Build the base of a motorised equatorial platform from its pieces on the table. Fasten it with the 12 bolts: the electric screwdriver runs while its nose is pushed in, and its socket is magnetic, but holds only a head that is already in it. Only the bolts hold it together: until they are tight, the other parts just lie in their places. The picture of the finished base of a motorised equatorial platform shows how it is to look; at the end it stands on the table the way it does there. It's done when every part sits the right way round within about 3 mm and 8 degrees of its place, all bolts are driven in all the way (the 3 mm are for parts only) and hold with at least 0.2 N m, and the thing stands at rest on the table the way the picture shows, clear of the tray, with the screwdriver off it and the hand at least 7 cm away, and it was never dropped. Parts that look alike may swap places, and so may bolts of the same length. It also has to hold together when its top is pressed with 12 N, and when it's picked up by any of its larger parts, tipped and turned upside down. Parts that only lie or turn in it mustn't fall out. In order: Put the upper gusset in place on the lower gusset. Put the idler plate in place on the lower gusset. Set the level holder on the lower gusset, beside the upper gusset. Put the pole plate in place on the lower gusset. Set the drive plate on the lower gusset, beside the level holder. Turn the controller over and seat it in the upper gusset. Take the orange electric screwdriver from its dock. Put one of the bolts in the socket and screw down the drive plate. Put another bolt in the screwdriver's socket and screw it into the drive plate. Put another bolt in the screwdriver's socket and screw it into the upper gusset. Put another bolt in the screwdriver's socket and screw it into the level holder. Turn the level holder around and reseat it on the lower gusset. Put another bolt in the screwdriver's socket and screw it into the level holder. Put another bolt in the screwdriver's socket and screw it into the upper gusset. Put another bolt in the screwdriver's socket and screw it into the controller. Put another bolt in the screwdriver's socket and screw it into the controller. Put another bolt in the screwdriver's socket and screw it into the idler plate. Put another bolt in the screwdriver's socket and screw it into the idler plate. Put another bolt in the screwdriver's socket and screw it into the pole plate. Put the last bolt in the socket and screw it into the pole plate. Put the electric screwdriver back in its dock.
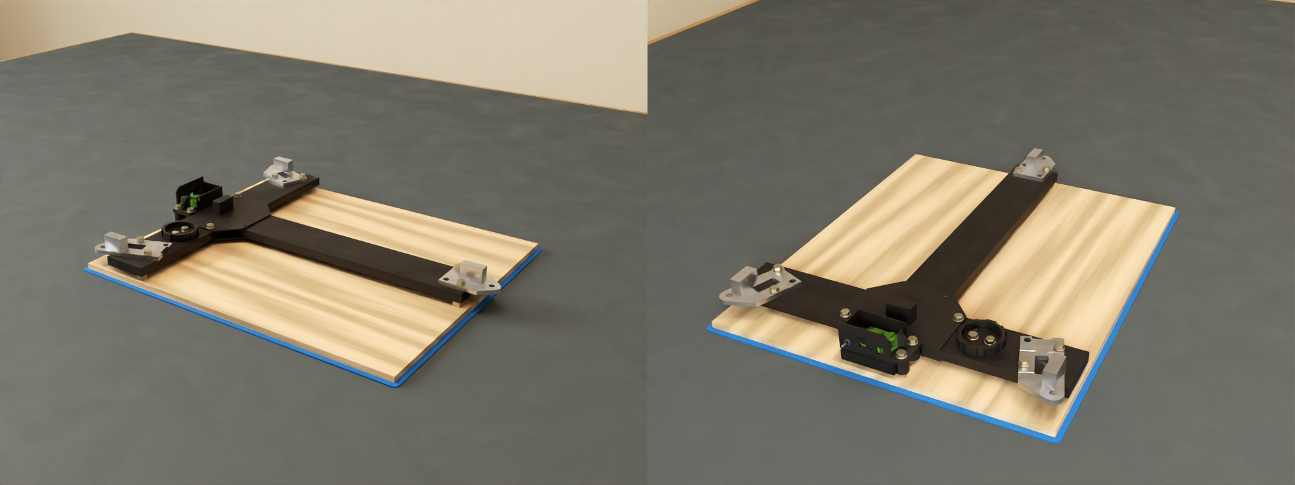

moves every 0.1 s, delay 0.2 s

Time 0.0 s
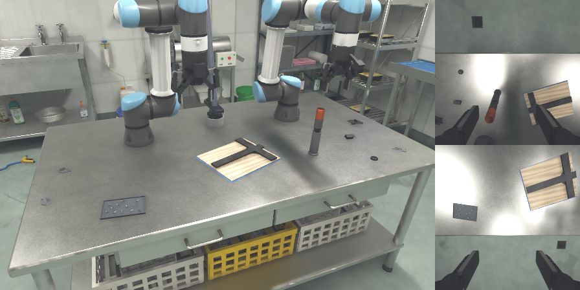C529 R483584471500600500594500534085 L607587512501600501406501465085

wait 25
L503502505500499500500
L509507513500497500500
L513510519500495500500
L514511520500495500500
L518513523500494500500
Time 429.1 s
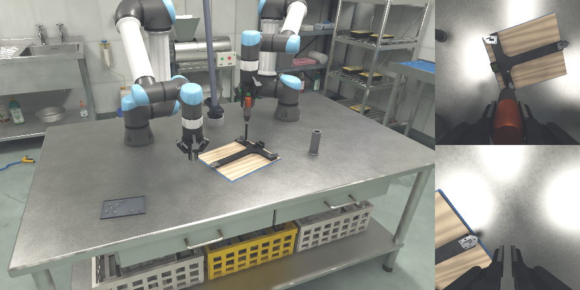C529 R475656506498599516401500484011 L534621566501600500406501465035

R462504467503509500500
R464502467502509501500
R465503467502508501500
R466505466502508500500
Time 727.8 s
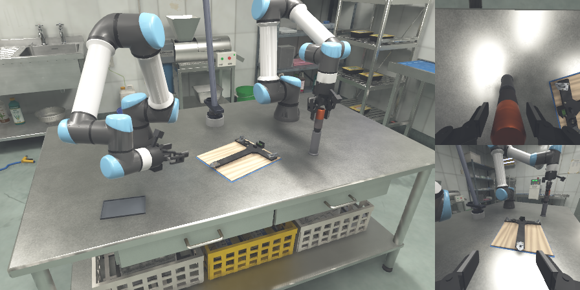C529 R464640498562521576577500436085 L611630549500600498406499465060

L500493500
L500485500500500500508
L500476499
L500470499500500500508
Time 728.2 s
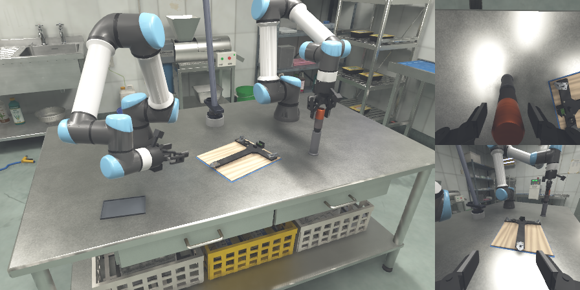C529 R464640498562521576577500436085 L611627549500600498406499465071

L501468500
L501469501501500500503
L501475501
L500482500
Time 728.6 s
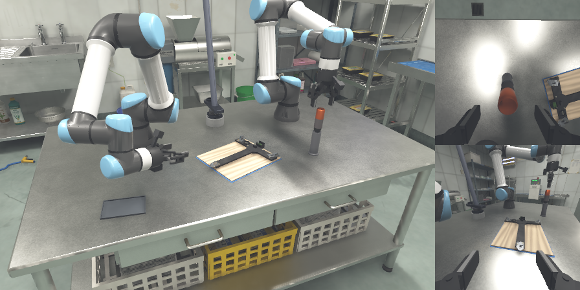C529 R464640498562521576577500436085 L611615549500600498406500465085

L500491500
hold
hold
hold
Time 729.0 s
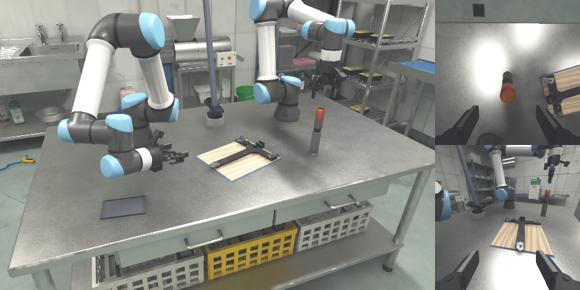C529 R464640498562521576577500436085 L611608549500600498406500465085

hold
hold
hold
hold
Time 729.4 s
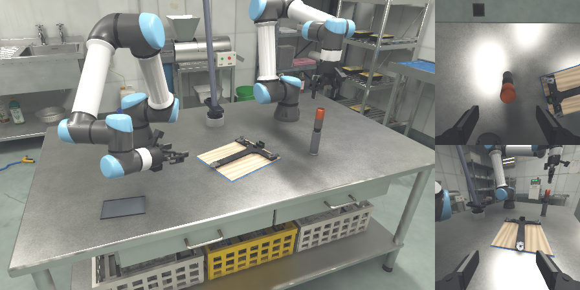C529 R464640498562521576577500436085 L611608549500600499406500465085

hold
hold
hold
hold
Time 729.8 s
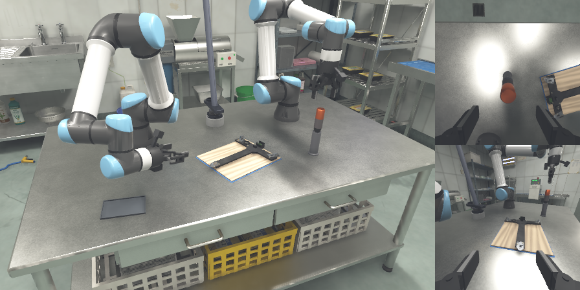C529 R464640498562521576577500436085 L611608549500600499406500465085

done
